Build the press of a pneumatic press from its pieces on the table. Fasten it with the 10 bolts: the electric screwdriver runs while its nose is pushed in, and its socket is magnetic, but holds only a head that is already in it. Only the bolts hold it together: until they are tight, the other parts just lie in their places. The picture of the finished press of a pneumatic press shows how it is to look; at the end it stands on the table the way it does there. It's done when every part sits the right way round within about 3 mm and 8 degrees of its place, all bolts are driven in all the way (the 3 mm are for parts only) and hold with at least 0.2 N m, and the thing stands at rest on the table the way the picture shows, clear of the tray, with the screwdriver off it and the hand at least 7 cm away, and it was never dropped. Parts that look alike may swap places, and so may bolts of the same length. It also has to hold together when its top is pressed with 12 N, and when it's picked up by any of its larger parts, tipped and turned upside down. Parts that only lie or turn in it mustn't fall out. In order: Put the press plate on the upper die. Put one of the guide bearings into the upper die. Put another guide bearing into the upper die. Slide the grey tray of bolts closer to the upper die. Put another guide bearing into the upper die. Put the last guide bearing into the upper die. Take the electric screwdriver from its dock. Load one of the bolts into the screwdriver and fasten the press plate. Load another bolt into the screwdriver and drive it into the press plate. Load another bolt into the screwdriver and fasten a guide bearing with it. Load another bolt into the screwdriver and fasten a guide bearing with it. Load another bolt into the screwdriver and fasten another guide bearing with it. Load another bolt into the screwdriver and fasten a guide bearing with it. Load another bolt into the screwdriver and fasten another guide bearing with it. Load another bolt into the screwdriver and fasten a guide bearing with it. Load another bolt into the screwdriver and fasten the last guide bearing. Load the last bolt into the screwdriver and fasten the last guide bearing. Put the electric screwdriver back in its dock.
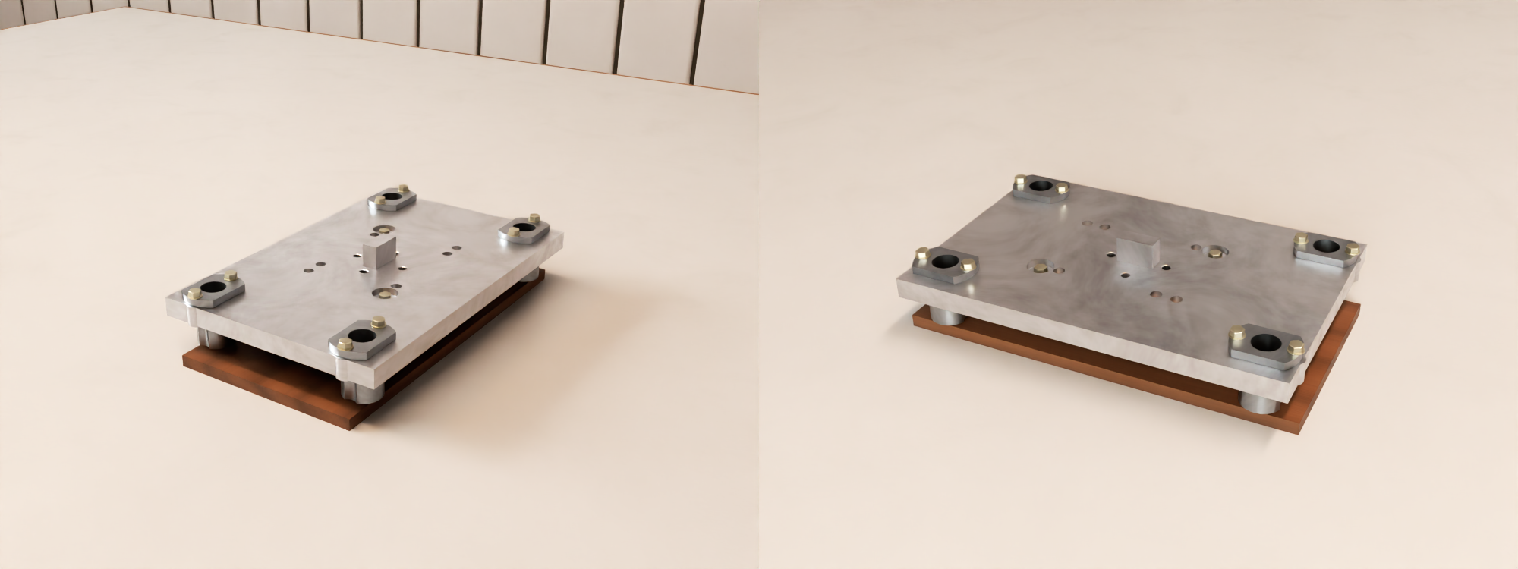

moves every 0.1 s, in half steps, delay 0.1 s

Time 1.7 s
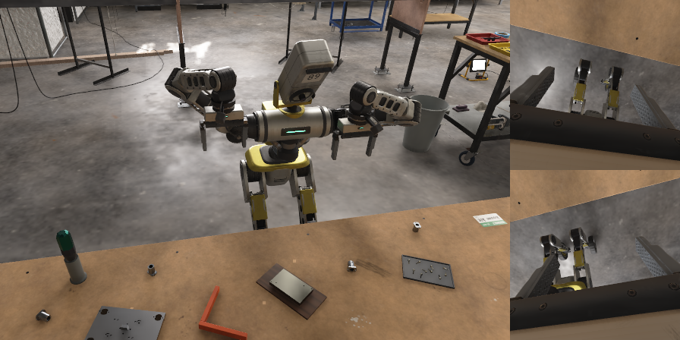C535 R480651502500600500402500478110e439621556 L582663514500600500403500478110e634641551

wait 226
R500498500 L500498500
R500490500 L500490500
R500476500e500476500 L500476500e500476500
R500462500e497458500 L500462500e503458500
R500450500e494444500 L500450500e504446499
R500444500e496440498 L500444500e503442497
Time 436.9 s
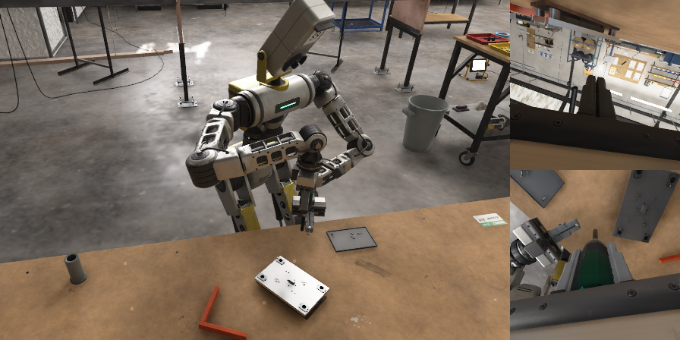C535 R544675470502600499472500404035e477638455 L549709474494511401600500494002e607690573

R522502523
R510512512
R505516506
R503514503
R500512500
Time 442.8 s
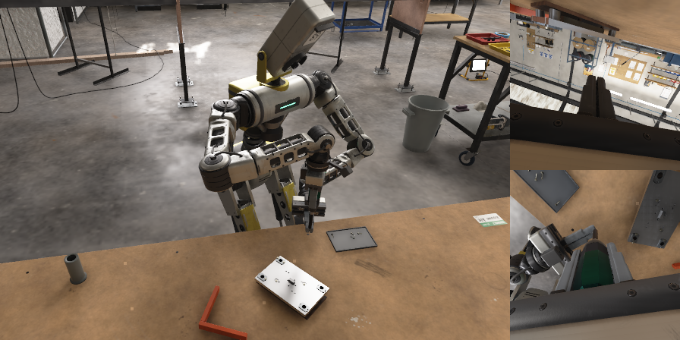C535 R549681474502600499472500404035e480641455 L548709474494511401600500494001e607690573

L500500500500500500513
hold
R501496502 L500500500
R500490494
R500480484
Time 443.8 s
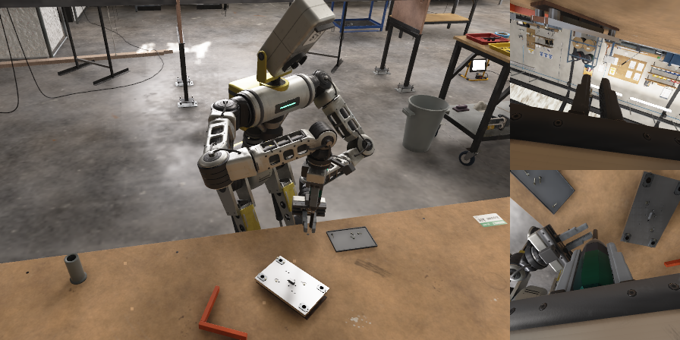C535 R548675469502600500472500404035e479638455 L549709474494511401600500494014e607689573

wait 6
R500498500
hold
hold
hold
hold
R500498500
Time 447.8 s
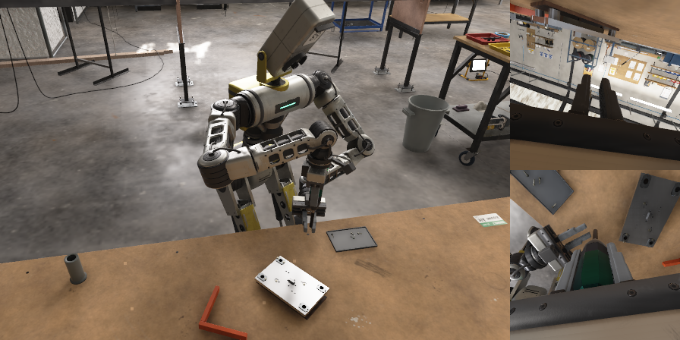C535 R548674469502600499472500404035e479638455 L549709474494511401600500494014e607689573

hold
hold
hold
hold
hold
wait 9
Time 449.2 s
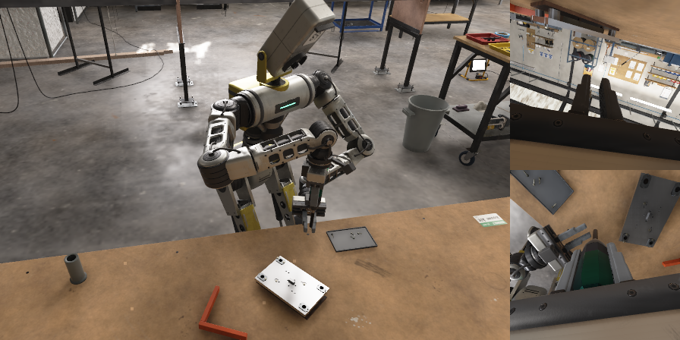C535 R548674469502600499472500404035e479638455 L549709474494511401600500494014e607689573

hold
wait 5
R496500498 L501500502500498503500
R484504487 L505502503505496515500
R468508475 L511504504511494528500
R446516462 L517504504518490545500
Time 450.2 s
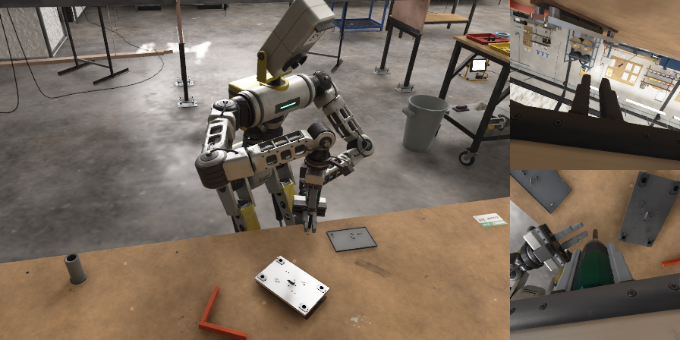C535 R545676466502600500472500404035e475639455 L550709474495514401599511497014e607690574

R432522451 L522506507521486558500
R423524444 L523506509522482563500
R422522443 L525506508522480566500
R422524443 L525506508522478566500
R422524443 L526506509522476563503
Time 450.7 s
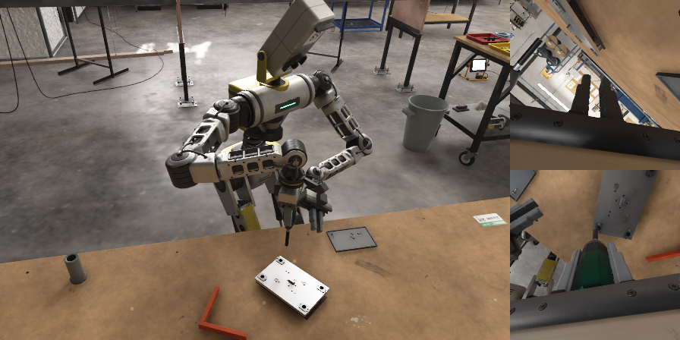C535 R525682452502600500472500404035e454641459 L556711476498532405576562519014e608692580

R426524447 L525506510522474563500
R437520454 L525508510521470561495
R453518464 L523506509521468561500
R469518476 L525506508521466558500
R482518489 L526504509522464557500
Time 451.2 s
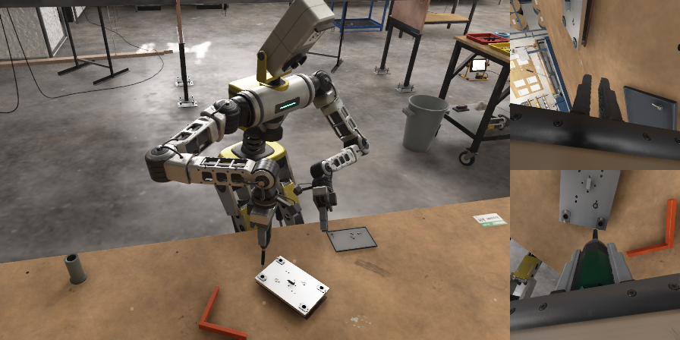C535 R510689441502600499472500404035e442642465 L563712478499550413523584549012e605695584

R492518494 L525506510521462556500
R497514497 L525504510520460554500e483512501
R500510500 L525506510520456554500
L526504509519454553500
R498500501 L525506510519452550500
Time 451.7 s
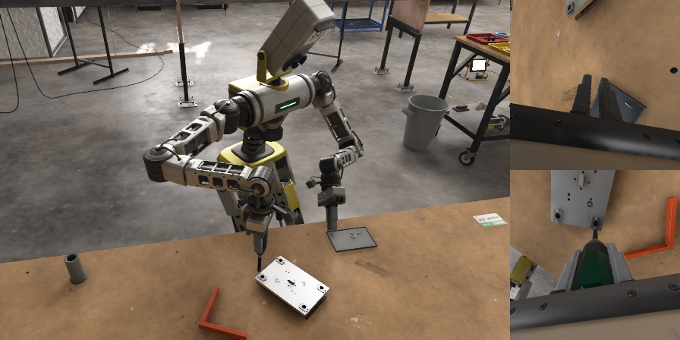C535 R509692440502600499472500404035e441642465 L570714481501566425459569560012e600699584

L525506510520450548500
L525504510521450546503
L528504511519448544500
L526504512518446543496
L525506510518444540500
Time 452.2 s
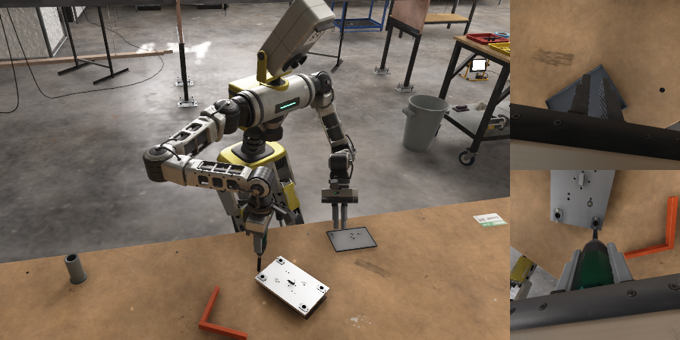C535 R509692440502600499472500404035e440642465 L576715484502579439413531537011e591703581

L525506510518442537500
L525504510519440534500
L523504512519438534500
L523502512519438531500
L524504513518436527500
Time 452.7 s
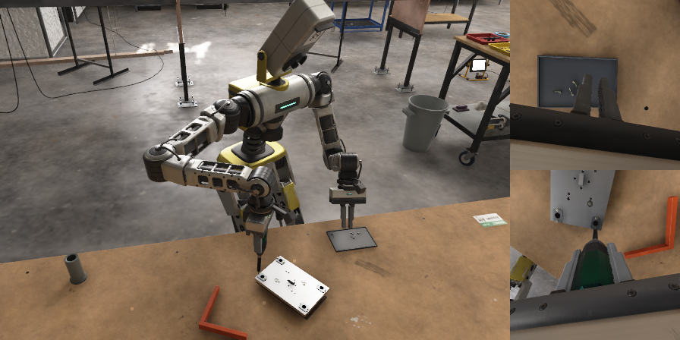C535 R509692440502600499472500404035e440642465 L583716487504590456401497485011e582704574

L526502512516436525500
L525504510515434524500
L525504510517434520500
L525504510518432518500
L526502512516432515500e497484471
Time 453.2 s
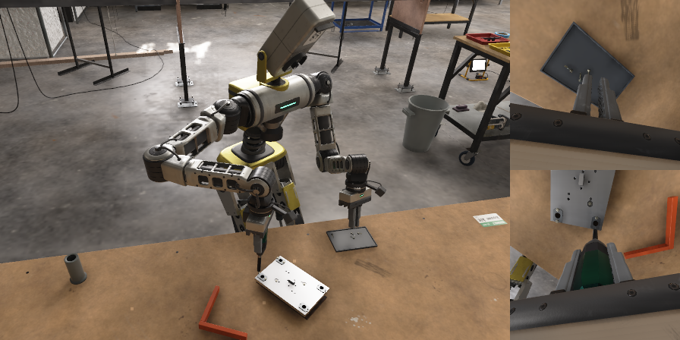C535 R509692440502600499472500404035e440642465 L590717490506596474430485430011e575701565

L526500512515432514500e507484478
L524502513515434511500
L521500509514438507500e535482486
L521502509514440504500e596470502
L524502513514440504500e611460507
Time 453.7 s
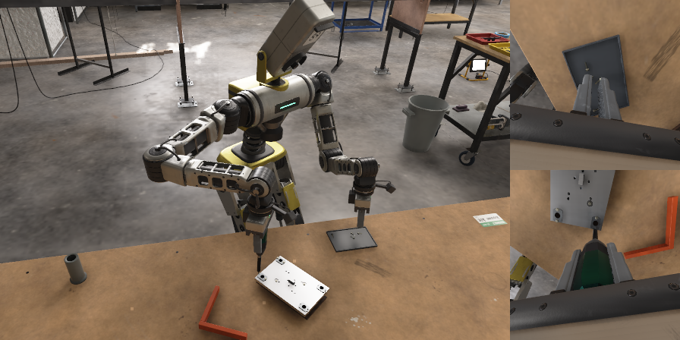C535 R509693440502600499472500404035e440642465 L596718492508599491484493402011e584696561

L522504513511448504500e574466503
R500498500 L512506508508462503500e537478500
L505510503505478503500
L504514502501488502500e511496504
L501516502
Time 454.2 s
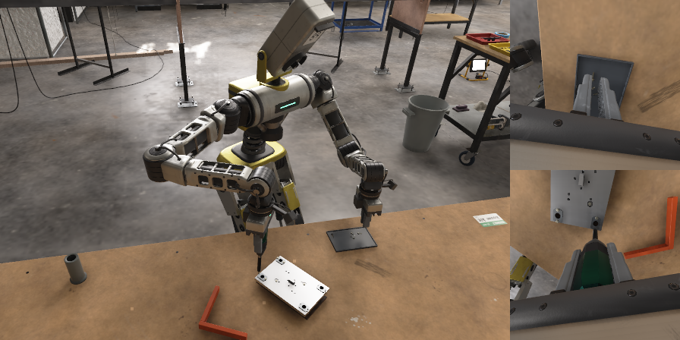C535 R509692440502600499472500404035e441642465 L599720494507600501515500401011e595690562

L501514502500498500500
L500510500
hold
hold
hold
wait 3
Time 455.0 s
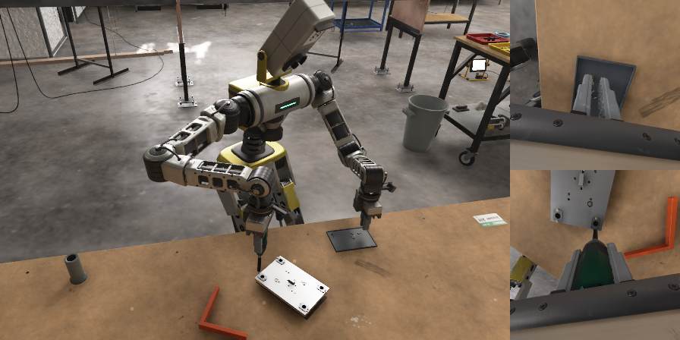C535 R509692440502600499472500404035e441642465 L599722494507600501516500401011e595691562

hold
hold
hold
hold
hold
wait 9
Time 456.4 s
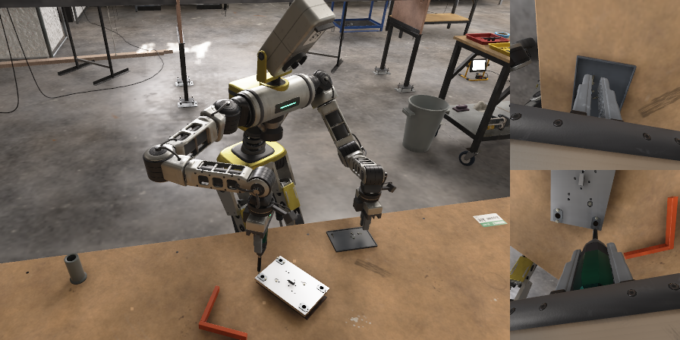C535 R509692440502600499472500404035e441642465 L599722494507600501516500401011e595691562

hold
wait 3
R501498502 L500510500500498500500
L500524500500494500500
R501500502 L498532501500494500500
R501502502 L497528500500496500500
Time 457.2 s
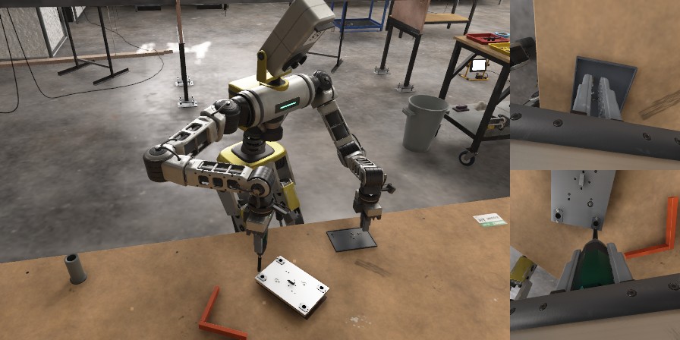C535 R509692440502600499472500404035e441642465 L599726495507600501518500402011e594692563

R501502502 L498522501
R501502502 L500516500
R500502500 L500510500
L500504500500500500496
hold
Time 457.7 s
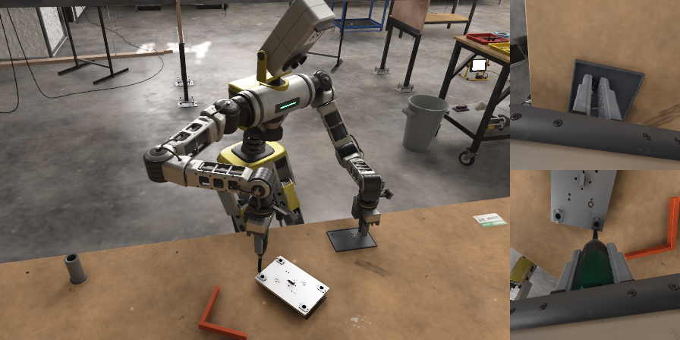C535 R509694440502600499472500404035e441643465 L599730494507600501520500402009e593693564

hold
R501498502
hold
R500498503 L497500500
R498498501 L494498500
R497498500502500499500 L493498498
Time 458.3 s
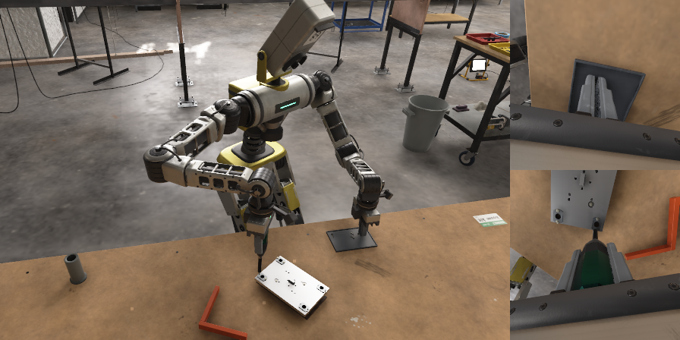C535 R509694440502600499472500404035e441643465 L598730494507600501520500402004e593693564

L493500498
R499498498
R500500500 L497504500
L500504500
R501500502
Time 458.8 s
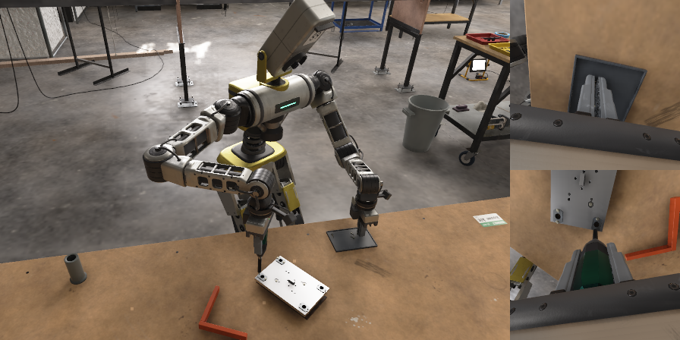C535 R509694440503600499472500404035e440643466 L597730494507600501520500402004e593693563

hold
L500504500500500500495
hold
hold
hold
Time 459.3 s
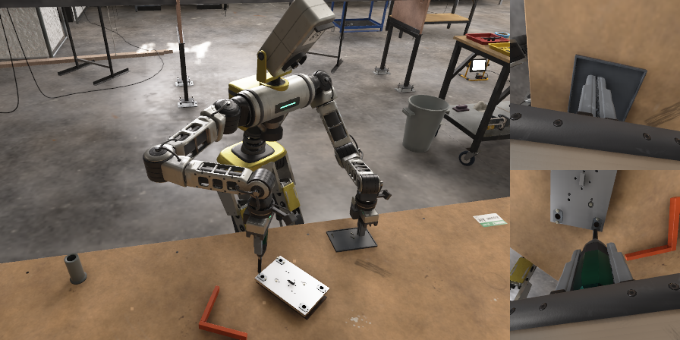C535 R509694440502600499472500404035e440643466 L597730494507600501520500402002e593693563

hold
hold
hold
hold
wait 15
L500500500
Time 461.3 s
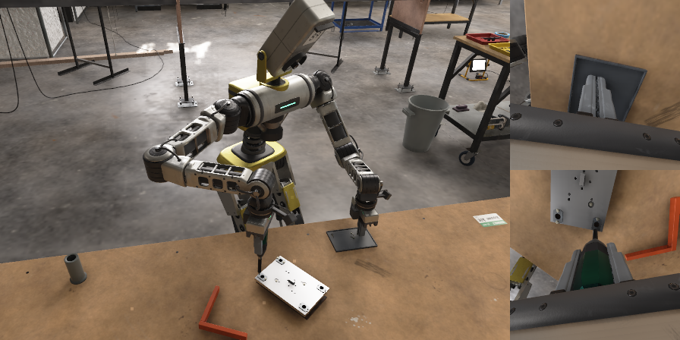C535 R509694440502600499472500404035e440643466 L597730494507600501520500402002e593693563

R500500500 L500488500498502501500
R500504500 L497474500498506501500
R500504500 L494470500496518498500
R500504500 L490476495493532498500
R500504500 L484486493489550496500
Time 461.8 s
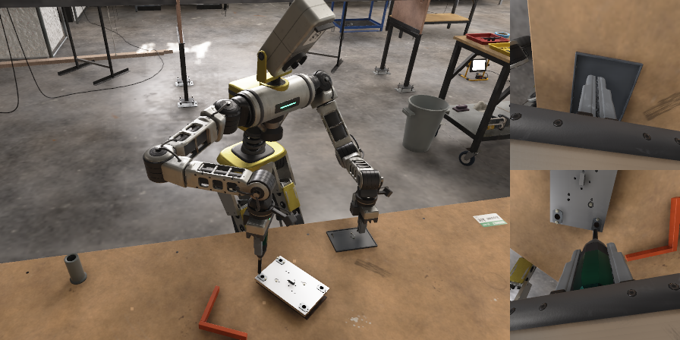C535 R509695440502600500472500404035e440643466 L596725494507600498510497401002e594693564

R501504502 L478492490486564496500e523500520
R501506502 L476496487485570495500
L477494485485572492500
L477494488485572489500
L477494488483570486500
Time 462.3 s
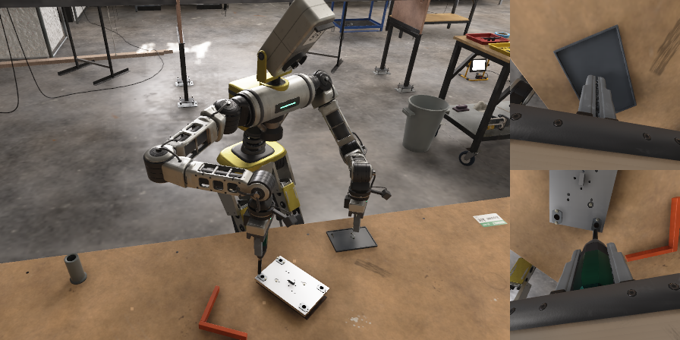C535 R509696440502600499472500404035e441643465 L591723491507598482457487411002e599693568

L476494487483570483500
R500506500 L474494488483570480500
L477494488483568477500
L477494488482568476500
L476492487482566473500
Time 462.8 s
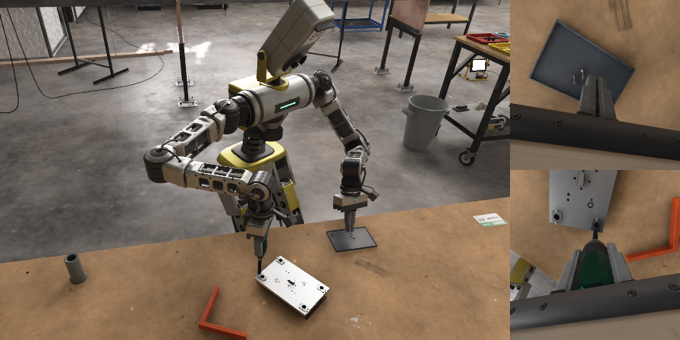C535 R509696440502600500472500404035e441643465 L584722488505592461407490464002e606691574

L474492488482564470500e528482511
L474492488483564467500
R500506503 L477494488483564465500
L477494488482560463500
R500506500 L477492488482558460500
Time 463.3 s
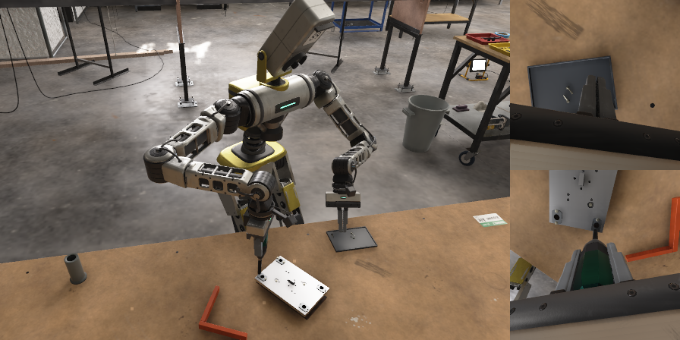C535 R509696440502600499472500404035e440643466 L577720485503583444404519522002e612687577

R500506500 L477492488482558457500
L476492487481556456500
L475492490479554454500
L475492490480552452500
L475492490480550449500
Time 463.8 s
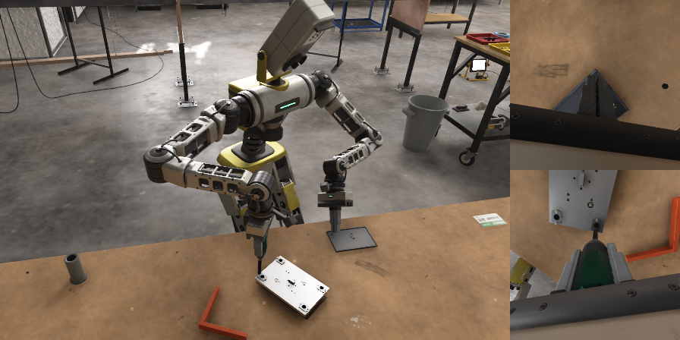C535 R509696440502600499472500404035e441643465 L571717482501570429442559557002e616682576

R500508500 L475490490479548447500
L475490490480546446500
L475490490480544443500e507478481
Re498494501 L474490488479540442500
L475492490479538442500
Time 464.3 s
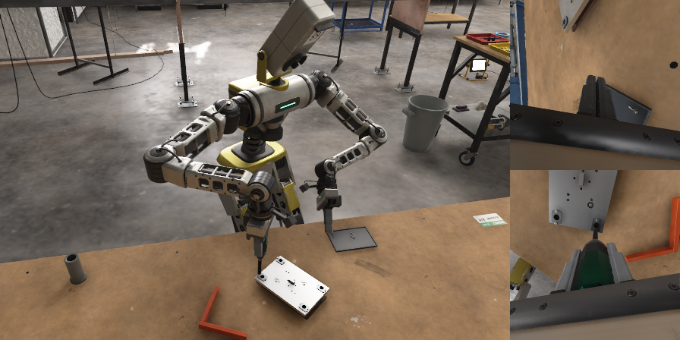C535 R509696440502600500472500404035e441643466 L564715479500555416506584554002e617677572

L474492491478536440500
L477492491479534439500
L477490491478530437500
L475488490477528436500e494486466
R501508502e498500501 L475490490478526434500
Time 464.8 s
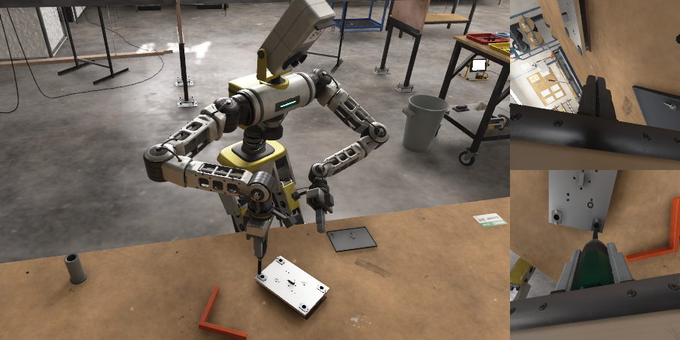C535 R509696440502600500472500404035e441642466 L558713477498539408561574529002e616674568

L477490491478522434500
L477490491478520437500
L478494493479516439500
R500508500 L482492494483512449500
L486494496486508462500
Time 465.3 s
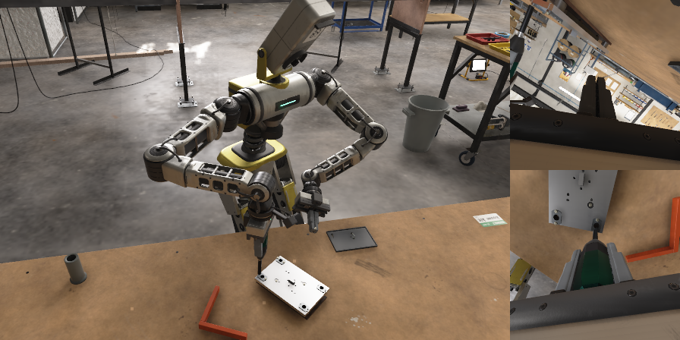C535 R509697440502600499472500404035e441642466 L551710474496518402597523501002e611669558

L489496496489506472500
L492498497493506480500
L495500497495504485500e498496486
Re497502500 L497500497497502490500
hold
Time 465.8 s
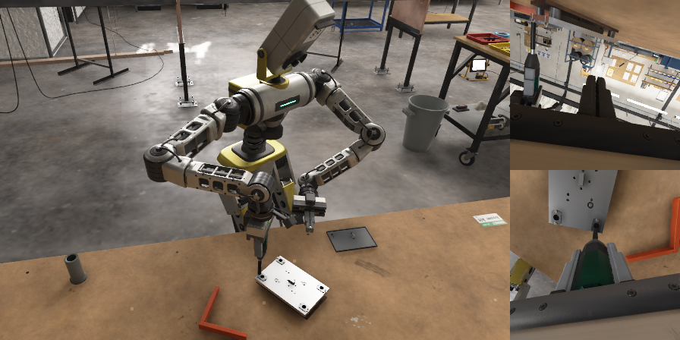C535 R509697440502600499472500404035e441643465 L549709474494511401600501494002e610669554

hold
L500500500
R498508501
hold
R500508500
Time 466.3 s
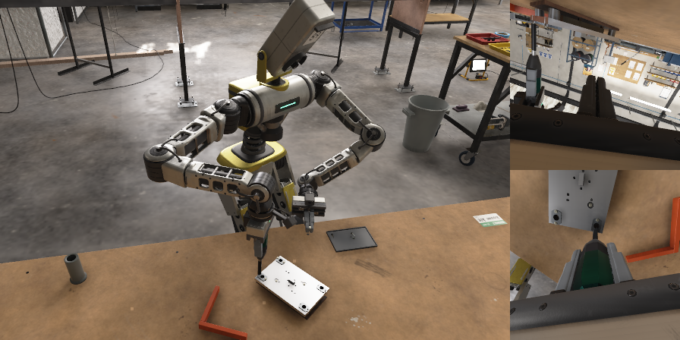C535 R509697440502600499472500404035e440642466 L549709474494511401600500494002e609668554

hold
hold
hold
hold
R500508500
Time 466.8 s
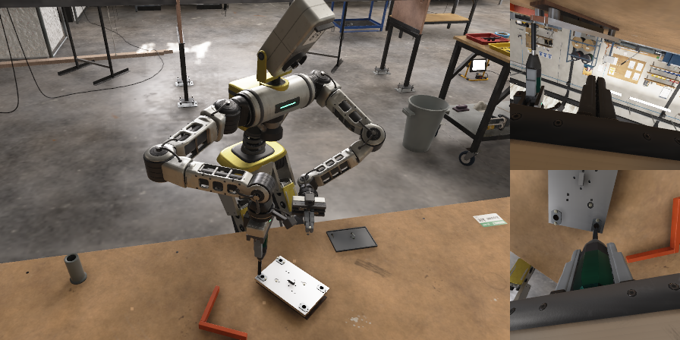C535 R509697440502600500472500404035e441642465 L549709474494511401600500494002e610668554

hold
hold
hold
R500508500
hold
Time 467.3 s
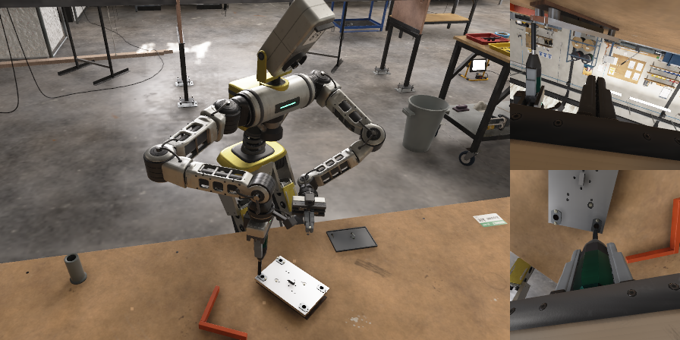C535 R509697440502600500473500404035e441643465 L549709474494511401600500494002e610668554

hold
R500508500
hold
hold
hold
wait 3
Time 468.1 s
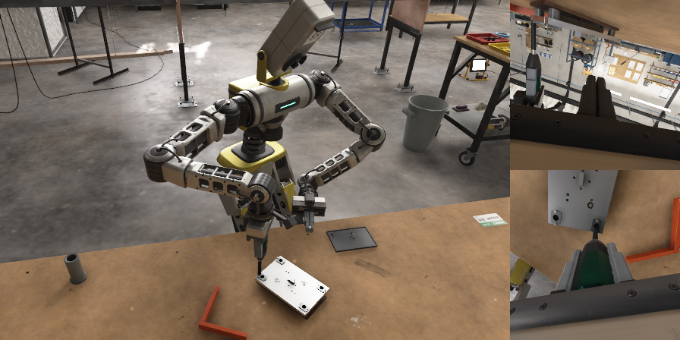C535 R509697440502600500472500404035e441643465 L549709474494511401600500494002e610668554

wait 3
R500504500
R500494500
R501480502
R505468506
R516454515
R539458533
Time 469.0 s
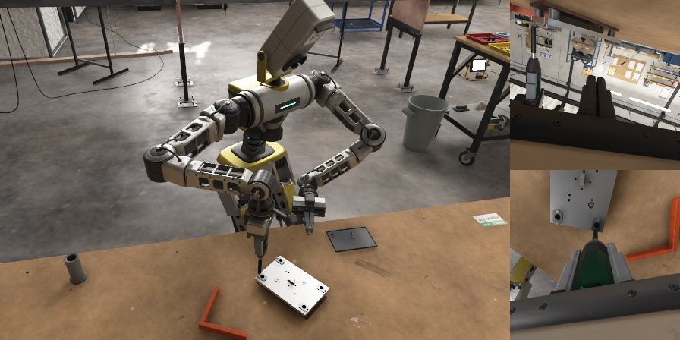C535 R510693441502600500472500404035e441642465 L549709474494511401600500494002e610668554

R559464550
R568464558
R570464561
R570464561e567490474
R570464561
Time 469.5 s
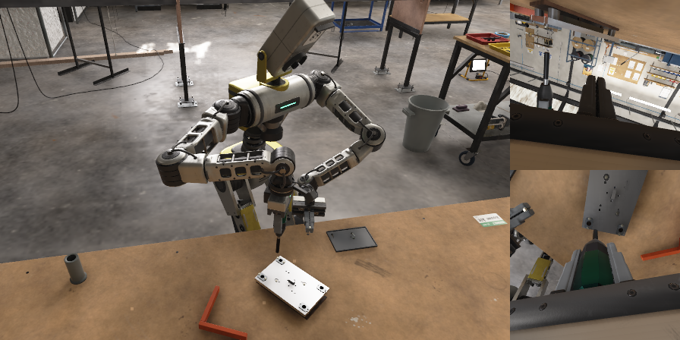C535 R526683455502600500472500404035e456641458 L549709474494511401600500494002e610669554

R570462561
R570464561
R564470556
R553478547
R536492533
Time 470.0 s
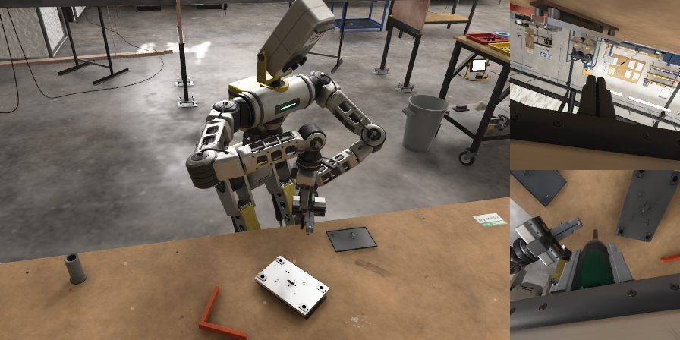C535 R544674470502600500472500404035e477638455 L549709474494511401600500494002e610669554

R521504519
R509514508
R504516505
R501514502
R501510502
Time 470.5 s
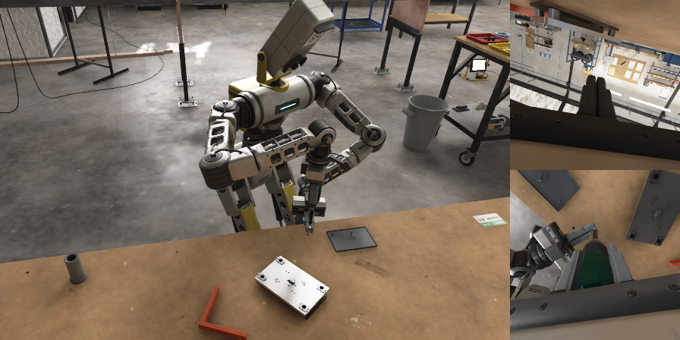C535 R549677474502600500472501404035e480640455 L549709474494511401600500494002e610669554

R500504500
hold
hold
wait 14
R500500500
R503502500
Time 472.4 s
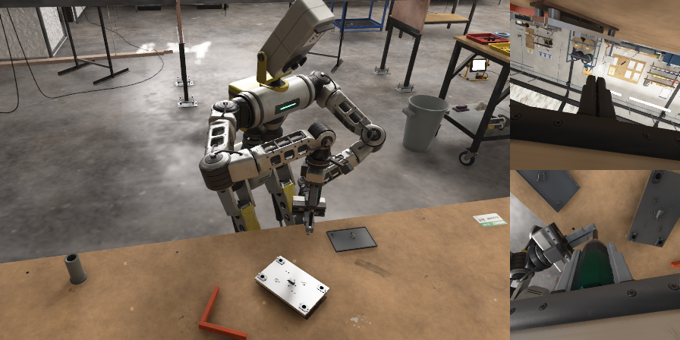C535 R549678474502600500472501404035e480640455 L549709474494511401600500494002e610669554

R503504500
R500506500
R498506501
R500504500
R500506500
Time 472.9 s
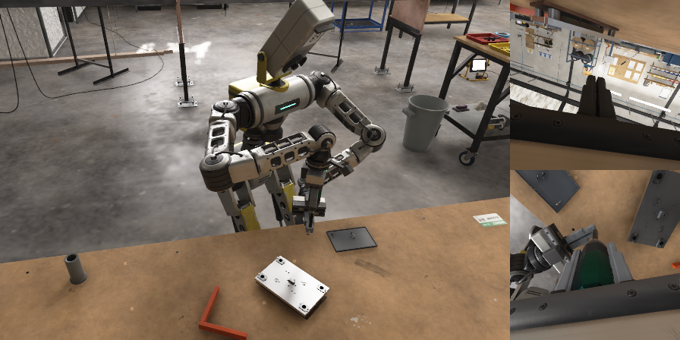C535 R549680474502600500472501404035e480641455 L549709474494511401600500494002e610669554

R500510500
R500512500
R500512500
hold
hold
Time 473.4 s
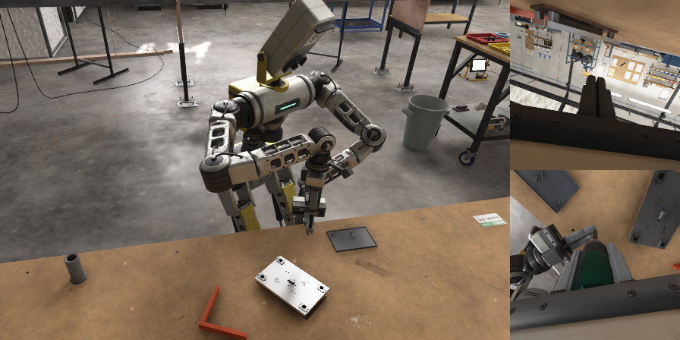C535 R549681474502600500472501404035e480642455 L549710474494512401600500494001e610669554

R498506501
hold
R498502501
R500498500
R501496502
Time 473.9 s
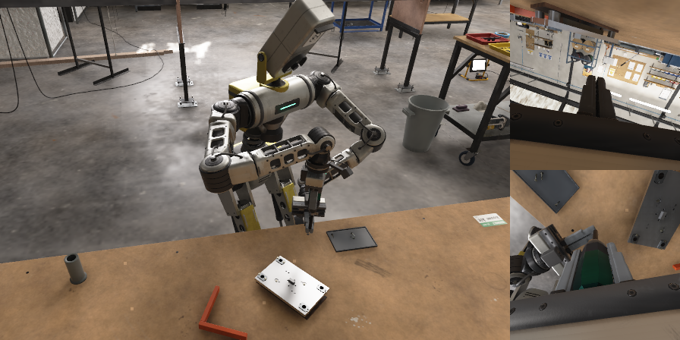C535 R549681474502600500472500404035e480642455 L549709474494512401600500494002e610669554

R500496503 L500496500
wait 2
L500500500
hold
R500500500
hold
